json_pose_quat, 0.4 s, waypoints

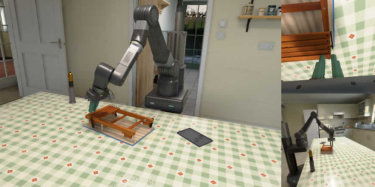R 573 -271 101, -8 -39 -92, 97 -22 1, 13. Base. Camera 1383 274 504, -90 -32 -31, -34 94 3
{"arm": {"position": [0.573, -0.271, 0.101], "rotation": [0.128, 0.767, 0.609, -0.157], "gripper": 0.013}, "base": [0.000, 0.000, 0.000]}

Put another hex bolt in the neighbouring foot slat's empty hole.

{"arm": {"position": [0.555, -0.154, 0.132], "rotation": [-0.027, 0.757, 0.649, -0.067]}}
